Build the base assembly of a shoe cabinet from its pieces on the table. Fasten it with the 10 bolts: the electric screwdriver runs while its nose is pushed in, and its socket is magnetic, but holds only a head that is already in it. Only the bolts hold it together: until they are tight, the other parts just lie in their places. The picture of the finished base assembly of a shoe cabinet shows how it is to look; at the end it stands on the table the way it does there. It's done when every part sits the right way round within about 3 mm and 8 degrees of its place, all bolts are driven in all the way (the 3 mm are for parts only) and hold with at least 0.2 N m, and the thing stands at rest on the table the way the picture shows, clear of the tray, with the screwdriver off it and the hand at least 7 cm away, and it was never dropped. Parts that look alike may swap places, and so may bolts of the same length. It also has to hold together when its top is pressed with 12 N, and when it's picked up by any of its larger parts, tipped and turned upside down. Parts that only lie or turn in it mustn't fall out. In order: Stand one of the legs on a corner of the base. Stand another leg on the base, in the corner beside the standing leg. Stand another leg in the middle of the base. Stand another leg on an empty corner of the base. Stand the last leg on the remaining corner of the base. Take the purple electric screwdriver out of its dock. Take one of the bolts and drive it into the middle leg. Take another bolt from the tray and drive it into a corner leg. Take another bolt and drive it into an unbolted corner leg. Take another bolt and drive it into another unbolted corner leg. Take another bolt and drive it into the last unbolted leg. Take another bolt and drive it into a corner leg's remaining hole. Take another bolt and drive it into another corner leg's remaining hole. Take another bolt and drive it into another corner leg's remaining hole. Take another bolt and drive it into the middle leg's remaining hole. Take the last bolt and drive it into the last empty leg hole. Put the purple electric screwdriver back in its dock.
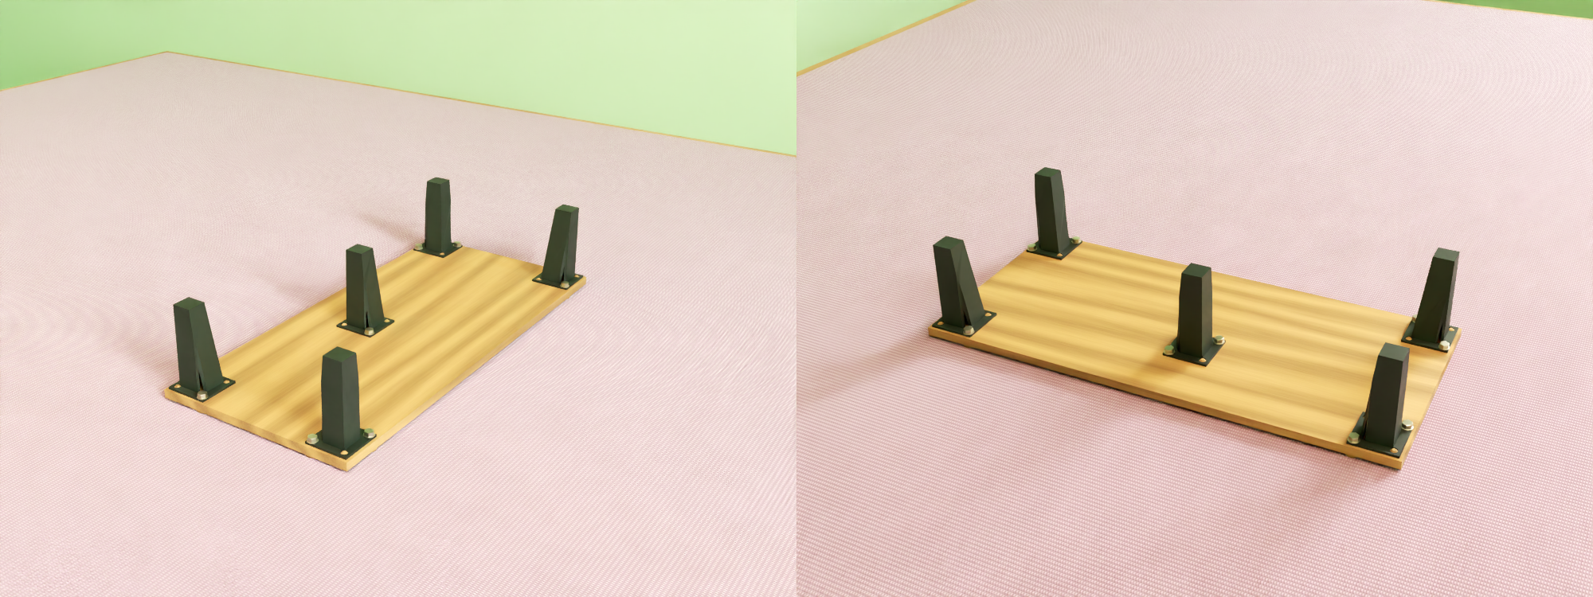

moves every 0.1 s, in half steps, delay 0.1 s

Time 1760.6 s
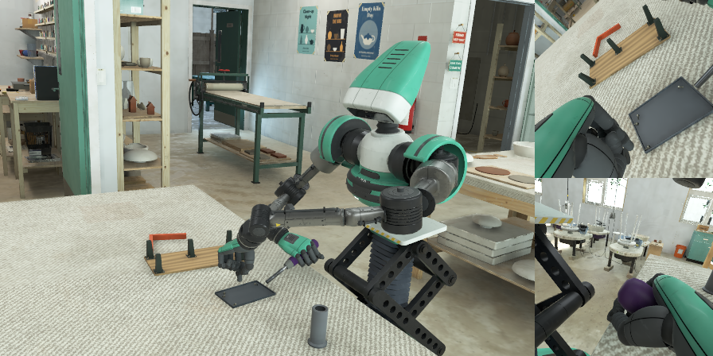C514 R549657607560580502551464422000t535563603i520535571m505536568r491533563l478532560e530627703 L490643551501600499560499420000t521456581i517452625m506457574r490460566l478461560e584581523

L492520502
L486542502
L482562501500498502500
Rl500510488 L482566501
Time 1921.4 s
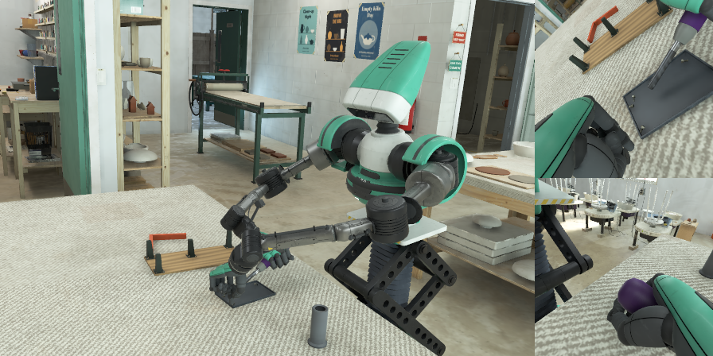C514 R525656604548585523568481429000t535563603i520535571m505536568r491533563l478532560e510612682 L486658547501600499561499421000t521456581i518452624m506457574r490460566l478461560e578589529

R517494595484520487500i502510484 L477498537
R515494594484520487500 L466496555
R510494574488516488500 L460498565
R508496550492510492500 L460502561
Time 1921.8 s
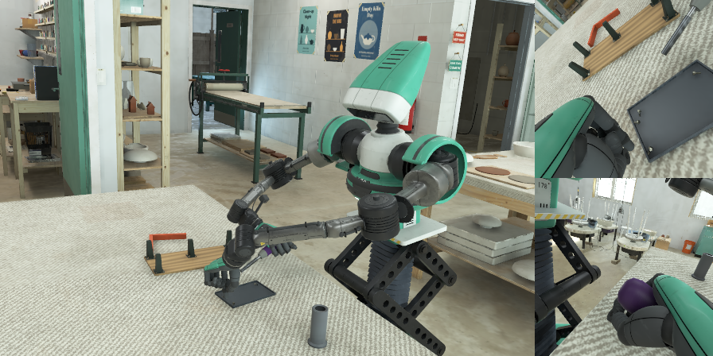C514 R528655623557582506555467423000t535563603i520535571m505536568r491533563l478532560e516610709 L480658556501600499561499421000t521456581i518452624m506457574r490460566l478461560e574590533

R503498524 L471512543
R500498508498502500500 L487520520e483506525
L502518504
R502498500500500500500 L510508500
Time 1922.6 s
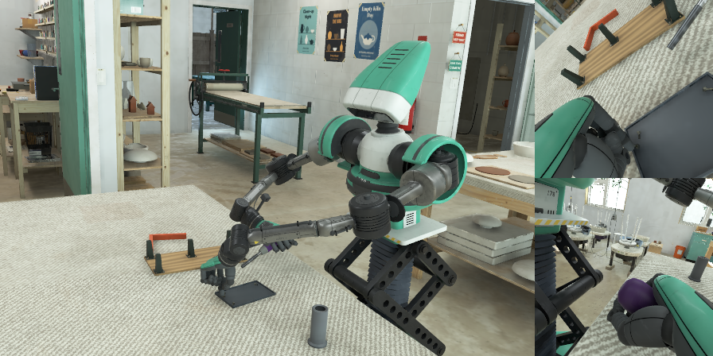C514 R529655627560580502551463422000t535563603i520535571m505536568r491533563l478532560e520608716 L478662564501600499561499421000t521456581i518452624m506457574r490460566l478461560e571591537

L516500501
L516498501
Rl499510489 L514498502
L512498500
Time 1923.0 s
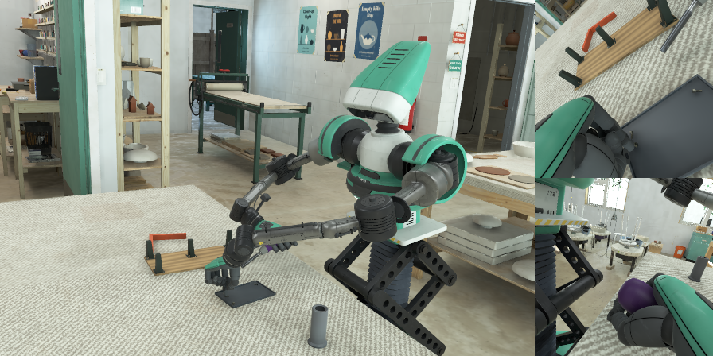C514 R529655627560580502551463422000t535563603i520535571m505536568r491533563l478532560e520608716 L481662564501600500561499421000t521456581i518452624m506457574r490460566l478461560e574591534

L510500500
L510500502
L508500500
L506500500
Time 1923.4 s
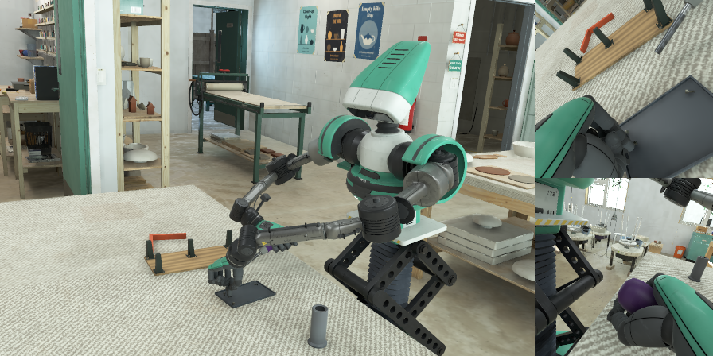C514 R529655627560580502551463422000t535563603i520535571m505536568r491533563l478532560e520608716 L483662564501600500561499421000t521456581i518452624m506457574r490460566l478461560e575591533

Rl500510489
hold
L500492500
L498484498
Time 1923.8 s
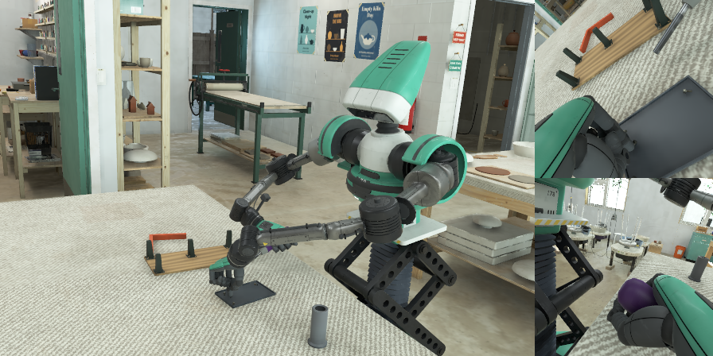C514 R529655627560580502551463422000t535563603i520535571m505536568r491533563l478532560e520608716 L483662564501600500561499421000t521456581i518452624m506457574r490460566l478461560e575591532

L499480480
L505484458e508488490
L510490438
R500498500 L510494428
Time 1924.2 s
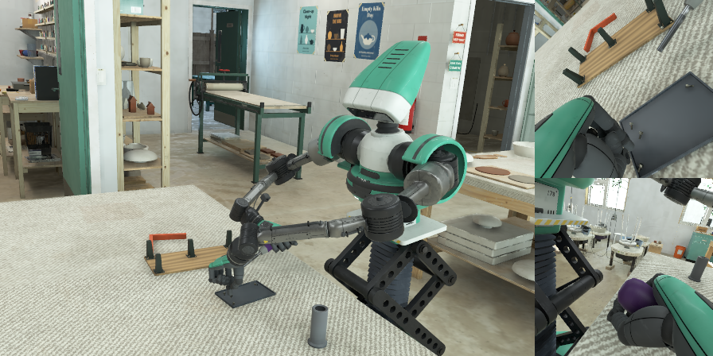C514 R529655627560580502551463422000t535563603i520535571m505536568r491533563l478532560e520608716 L484658558501600500561499421000t521456581i518452624m506457574r490460566l478461560e576589531

L508498438
L505498458
L503500478
hold
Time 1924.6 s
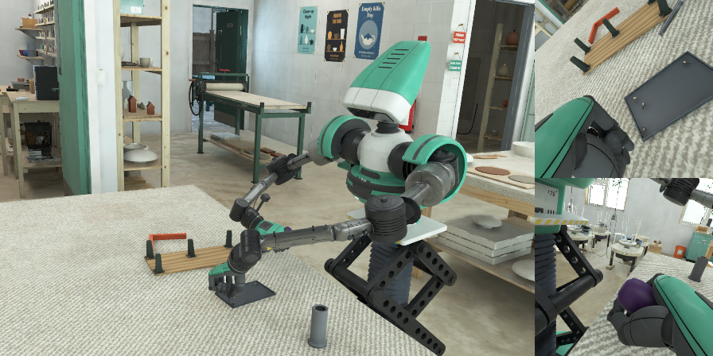C514 R529655627560580502551463422000t535563603i520535571m505536568r491533563l478532560e520608716 L485658547501600500561500421000t521456581i518452624m506457574r490460566l478461560e578590530

hold
hold
hold
hold
hold
hold
hold
hold
hold
hold
hold
hold
hold
Rl501511489
hold
hold
hold
hold
Rl499510489
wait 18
Ri502510483
hold
hold
hold
hold
hold
hold
hold
hold
hold
hold
hold
hold
hold
hold
hold
Rm502509489
hold
Ri502510484
hold
hold
Rm501509489
hold
hold
hold
hold
hold
hold
hold
hold
hold
hold
hold
hold
hold
hold
hold
Rr499512493
hold
Ri501510484
hold
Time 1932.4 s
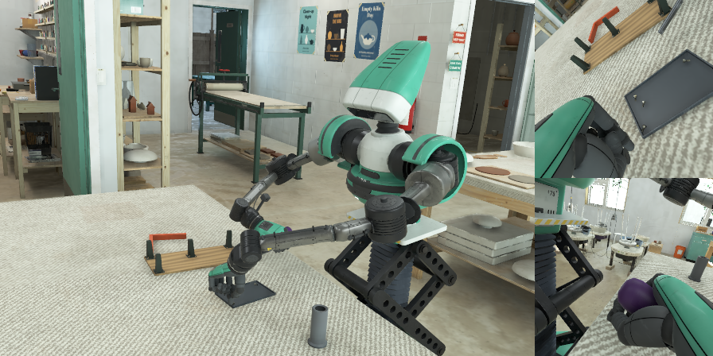C514 R529655627560580502551463422000t535563603i520535571m506536568r490533563l478532560e520608716 L485658547501600500561499421000t521456581i518452624m506457574r490460566l478461560e578590530

hold
Rr499511492
hold
hold
hold
hold
Rm500509489
hold
Ri502510484
hold
Rm501509489
hold
hold
hold
hold
hold
hold
Rm502509489
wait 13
Rr498511492
Rm501509488
hold
hold
L500498502
Rr499511492 L498498512
L495498528
L488500552
L482502571e482494515
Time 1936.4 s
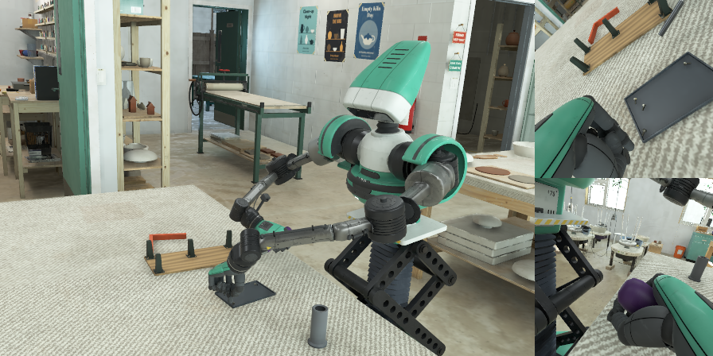C514 R529655627560580502551463422000t535563603i520535571m505536568r491533563l478532560e520608716 L484658550501600500561499421000t521456581i518452624m506457574r490460566l478461560e577590531

Rm501509489 L483504577498500502500
L484504569
L489512544
L497520518
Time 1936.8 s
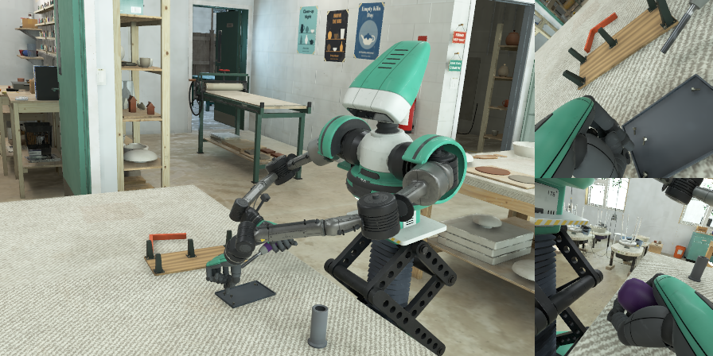C514 R529655627560580502551463422000t535563603i520535571m505536568r491533563l478532560e520608716 L481659564500600499561499421000t521456581i518452624m506457574r490460566l478461560e574589533

L506516504
L512506502
L516502501
L514500502
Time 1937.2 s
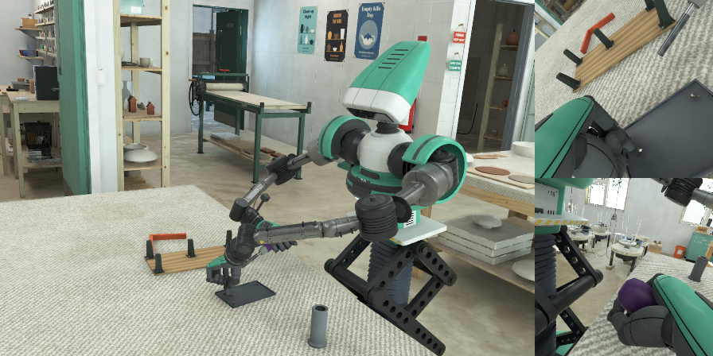C514 R529655627560580502551463422000t535563603i520535571m505536568r491533563l478532560e520608716 L482662566500600499561499421000t521456581i518452624m506457574r490460566l478461560e574591533

L510500502
L506500500
L506500498
L506500498
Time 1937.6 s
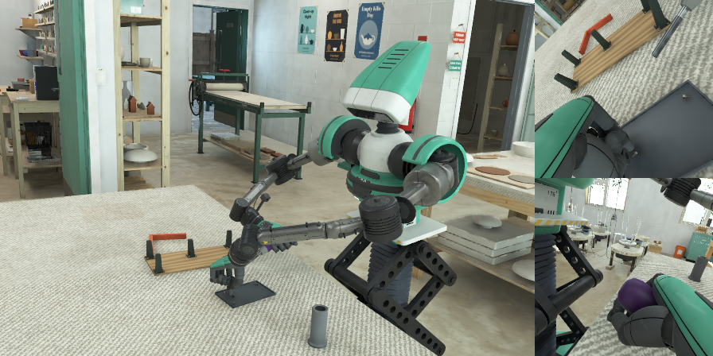C514 R529655627560580502551463422000t535563603i520535571m505536568r491533563l478532560e520608716 L484662567500600499561499421000t521456581i518452624m506457574r490460566l478461560e575591532

hold
Ri502510483r499511492 L502498500
L500488500
L500480496
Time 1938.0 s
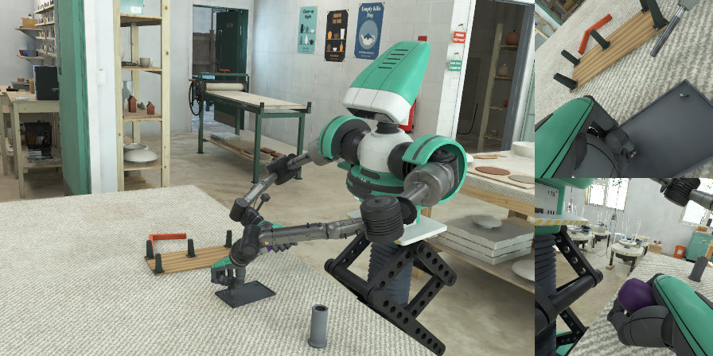C514 R529655627560580502551463422000t535563603i520535571m505536568r491533563l478532560e520608716 L484662566500600499561499421000t521456581i518452624m506457574r490460566l478461560e576591532

L501478470
L504484442e508490490
L506488426
L506492428
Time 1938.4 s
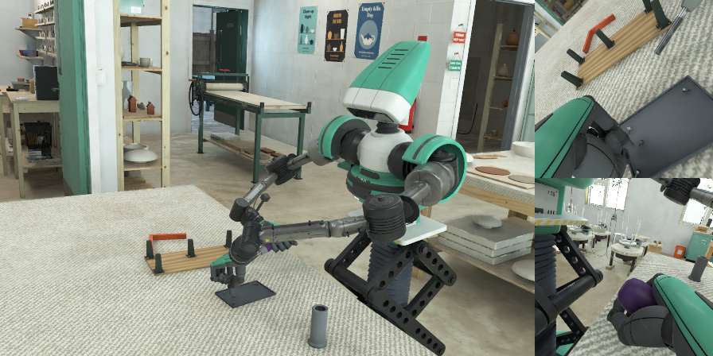C514 R529655627560580502551463422000t535563603i520535571m505536568r491533563l478532560e520608716 L485658558500600499561499421000t521456581i518452624m506457574r490460566l478461560e578588529

L508496444
L507496462
L503496482
hold
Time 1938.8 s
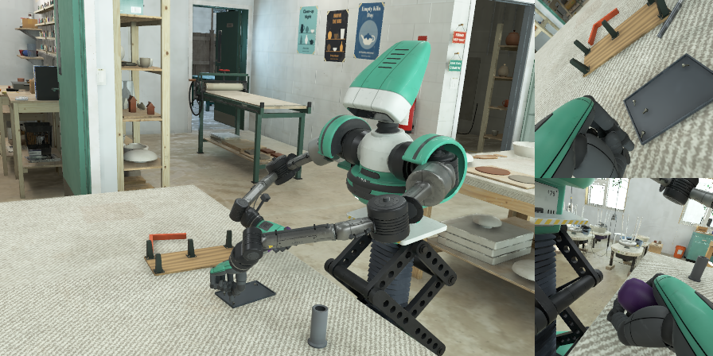C514 R529655627560580502551463422000t535563603i520535571m505536568r491533563l478532560e520608716 L486657548500600499561499421000t521456581i518452624m506457574r490460566l478461560e579589528

Ri502510484
Rr500512492
hold
hold
hold
hold
Rr498511492
hold
hold
hold
hold
hold
hold
hold
hold
hold
hold
hold
hold
hold
hold
hold
hold
hold
hold
hold
hold
hold
Rr499512493
hold
hold
hold
hold
hold
Rr499511492
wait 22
Rr498511492
hold
hold
hold
hold
hold
hold
Rr499511492
hold
hold
hold
Ri501510484
hold
hold
hold
hold
hold
hold
Rr499512492
hold
Ri502510484
hold
Rl499510489
hold
hold
hold
hold
Rl500510489
hold
hold
hold
hold
hold
hold
hold
Rm502509489
hold
hold
hold
hold
hold
hold
hold
hold
hold
hold
hold
Rm501509489
hold
hold
hold
Rl500511489
hold
hold
hold
hold
hold
hold
Ri502510484
hold
hold
Rl500510489
hold
hold
hold
hold
hold
hold
hold
hold
hold
hold
hold
hold
hold
hold
Rm500509489
hold
hold
hold
hold
Rm501509490
hold
hold
Rl499510489
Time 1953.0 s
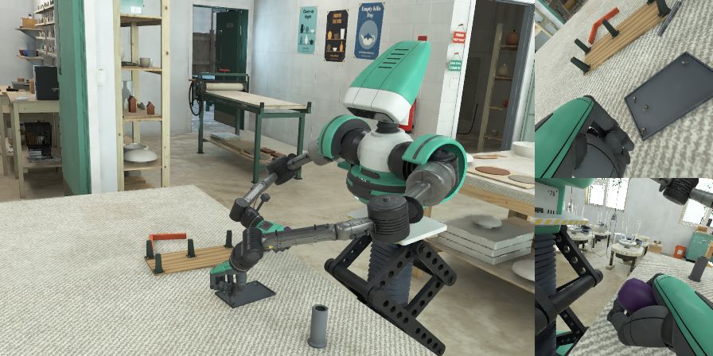C514 R529655627560580502551463422000t535563603i520535571m506536568r491533563l478532560e520608716 L486657547500600499561499421000t521456581i518452624m506457574r490460566l478461560e579589528

hold
hold
Rm502509489
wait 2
Rl500510489
hold
R500496498500500502500
R500492490502498502500m501509489
R497488476504498500500
R496484452510496496500
R494480432516494493500
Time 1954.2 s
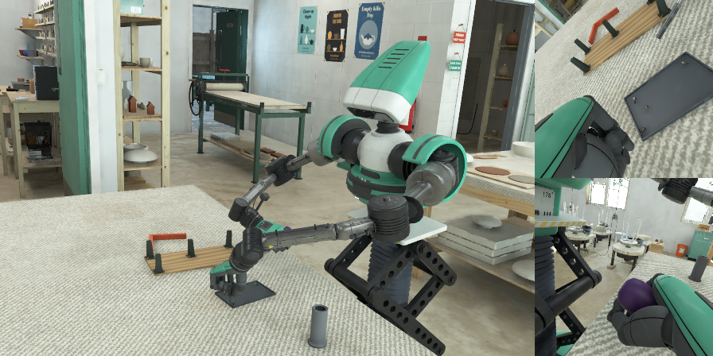C514 R529653622562579506552465422000t535563603i520535571m506536568r491533563l478532560e518610711 L486657548500600499561499421000t521456581i518452624m506457574r490460566l478461560e579589528

R493476420518492493500
R491474416520492493500e469508397
R491476414520492493500
R491476416520492493500
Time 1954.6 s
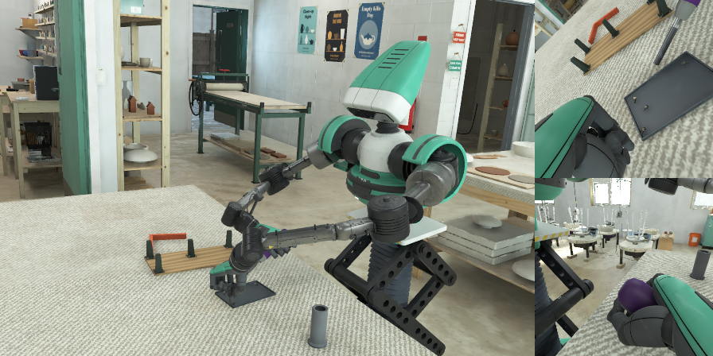C514 R527648606566572521554473420000t535563603i520535571m506536568r491533563l478532560e512613689 L486657548500600499561499421000t521456581i518452624m506457574r490460566l478461560e579589528

R492480426516494495500
R492488440512496498500i502510483
R491500460506498500500
R491510478
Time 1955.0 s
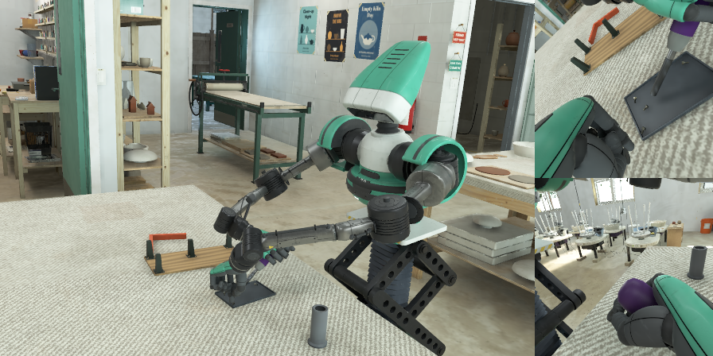C514 R525646594568567530556479420000t535563603i520535571m506536568r491533563l478532560e510612675 L486657547500600499561499421000t521456581i518452624m506457574r490460566l478461560e579589528

R492512490
R494510494m501509488
hold
hold
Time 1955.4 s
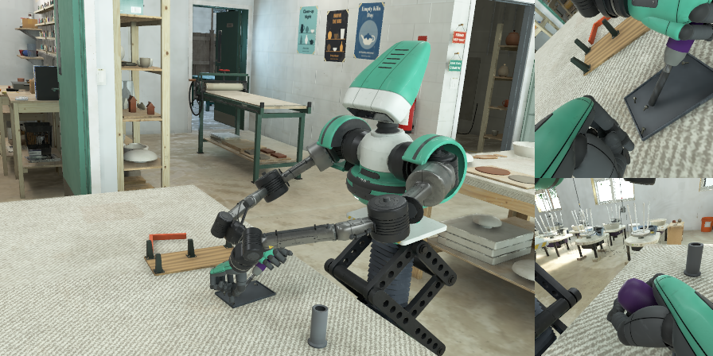C514 R524648592568567530556479420000t535563603i520535571m505536568r491533563l478532560e511611669 L486657547500600499561499421000t521456581i518452624m506457574r490460566l478461560e579589528

hold
R498498500500500500500
hold
hold
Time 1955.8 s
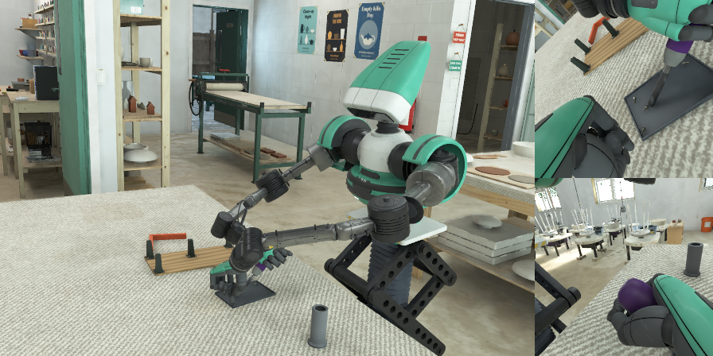C514 R523648592568567530556479420000t535563603i520535571m505536568r491533563l478532560e511611669 L486657547500600499561499421000t521456581i518452624m506457574r490460566l478461560e579589528

hold
hold
hold
hold
hold
hold
Rl501511489
hold
hold
hold
Ri502510484
Rl499510489
hold
hold
hold
hold
hold
Rm501509489
hold
hold
hold
hold
hold
hold
hold
hold
hold
hold
hold
hold
hold
Ri501510484
hold
hold
hold
hold
hold
hold
hold
hold
hold
Ri502510484
hold
hold
hold
hold
hold
hold
hold
hold
hold
Rr499511492
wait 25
Rm502509489
hold
hold
hold
hold
hold
hold
Rm501509489
hold
hold
Ri502510483
hold
hold
hold
hold
hold
Rr498512493
hold
hold
hold
hold
hold
hold
Rr499511492
Ri502510484
hold
hold
hold
hold
hold
Rl500511490
hold
hold
hold
hold
Rm500509488l499510489
hold
hold
hold
Rm501509489r499511492
hold
hold
hold
hold
Rm502509489
hold
hold
hold
hold
hold
hold
Rl500510489
hold
hold
hold
R502498500
R502498496500504500500
R502496494500506500500r500512492
R500492496
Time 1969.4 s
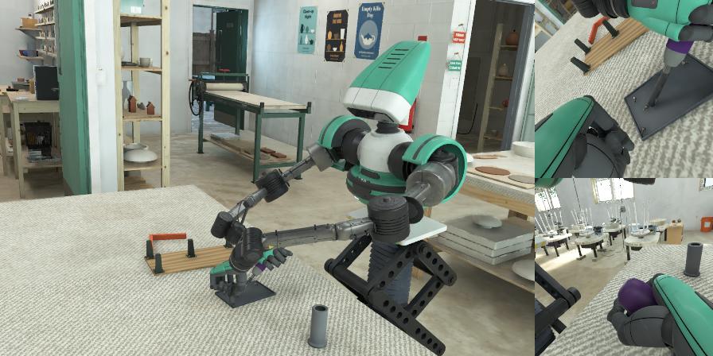C514 R524648591568567529555479419000t535563603i520535571m506536568r491533563l478532560e511612669 L486657547500600499561499421000t521456581i518452624m506457574r490460566l478461560e579589528

R498490498
R496492496
R496494494
R496496494r498511492
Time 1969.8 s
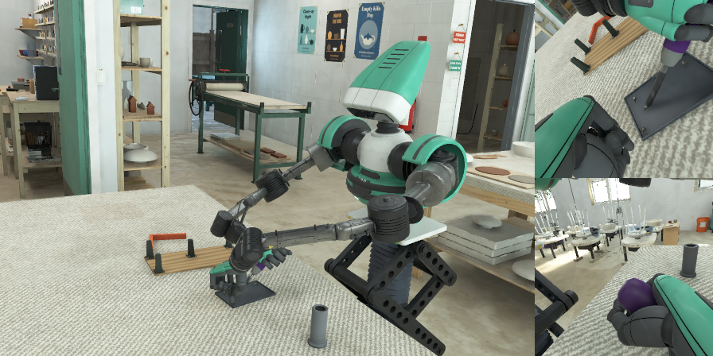C514 R523647591569567528554479419000t535563603i520535571m506536568r492533563l478532560e511611669 L486657547500600499561499421000t521456581i518452624m506457574r490460566l478461560e579589528

R494498494
R496500496m501509488
R496502498
R496504498
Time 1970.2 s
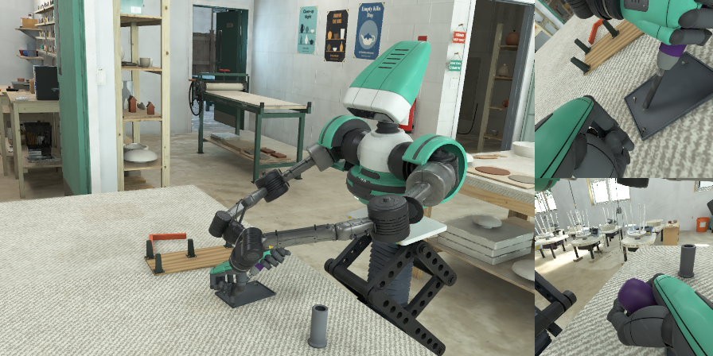C514 R522647589569567528554479419000t535563603i520535571m506536568r491533563l478532560e511611667 L486657547500600499561499421000t521456581i518452624m506457574r490460566l478461560e579589528

R496504496
R494502492
R492502492498500502500
R494508494496500506500
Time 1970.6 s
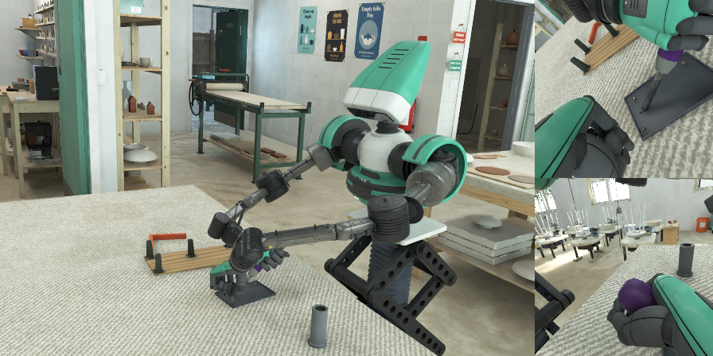C514 R521648588569567528554479419000t535563603i520535571m505536568r491533563l478532560e511611665 L486657547500600499561499421000t521456581i518452624m506457574r490460566l478461560e579589528

R498514498492500508500e496496504
R502518500490500510500
R502518502490500512500m501509489
R502516504492500510500
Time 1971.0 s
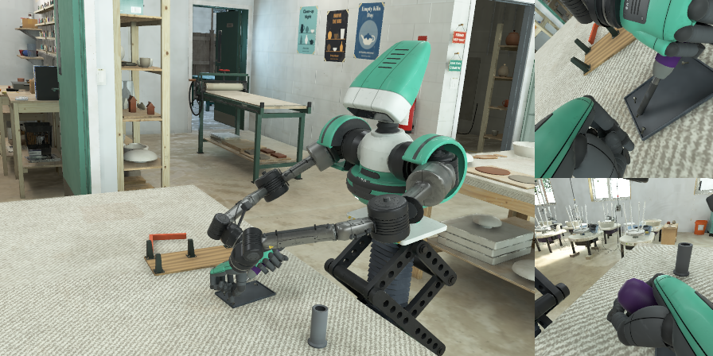C514 R520651588565572525555478420000t536563603i520535571m505536568r491533563l478532560e511610666 L486657547500600499561499421000t521456581i518452624m506457574r490460566l478461560e579589528

R502512504494500508500
R500508502
hold
R498500498
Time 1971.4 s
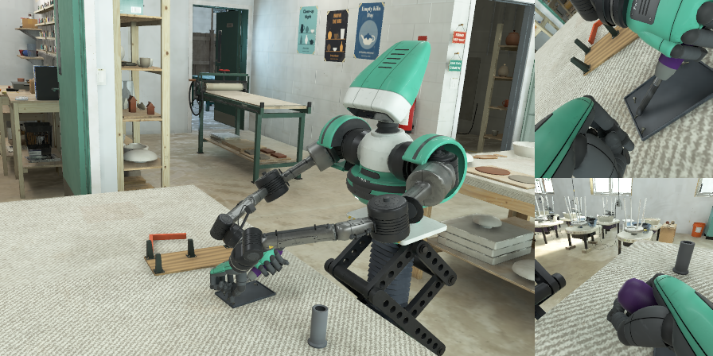C514 R520654588561576522557478421000t536563603i520535571m505536568r491533563l478532560e511611668 L486657548500600499561499421000t521456581i518452624m506457574r490460566l478461560e579589528

R498498498
hold
hold
Ri501510483
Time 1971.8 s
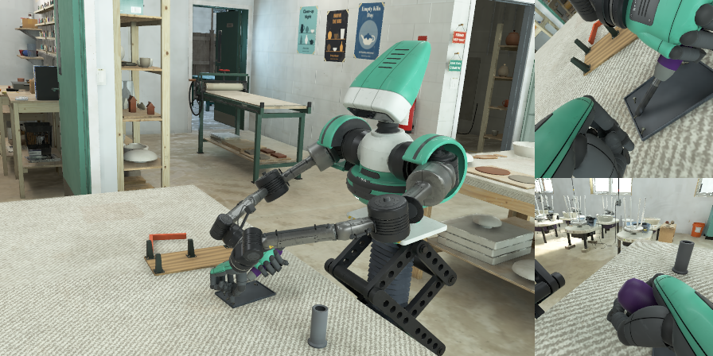C514 R520654588561576522557478421000t535563603i519535571m505536568r491533563l478532560e511611668 L486657548500600499561499421000t521456581i518452624m506457574r490460566l478461560e579589528

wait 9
Ri502510484
Rl501511489
R498500502504496504500
R494502508512490514500
R492502508515486518500
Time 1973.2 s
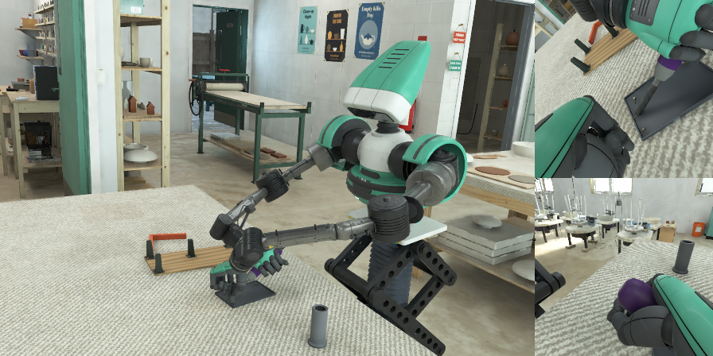C514 R520654588560577523558479421000t535563603i520535571m505536568r491533563l479532560e511611668 L486657548500600499561499421000t521456581i518452624m506457574r490460566l478461560e579589528

R494500504l500510489
R500498498498500500500r499512493
R504498492488510490500l499510489
R508496488477518483500
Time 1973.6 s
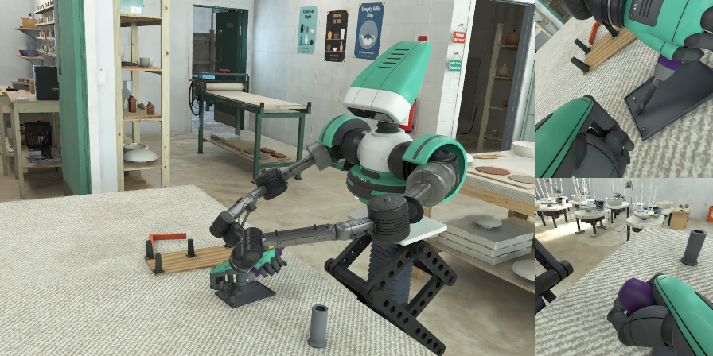C514 R519655589553579531563488423000t535563603i520535571m505536568r491533563l479532560e510609666 L486657547500600499561499421000t521456581i518452624m506457574r490460566l478461560e579589528

R510496486473520479500 L500500500
R508496488477516483500
R506496494488508490500
R500498500502500500500r499511492
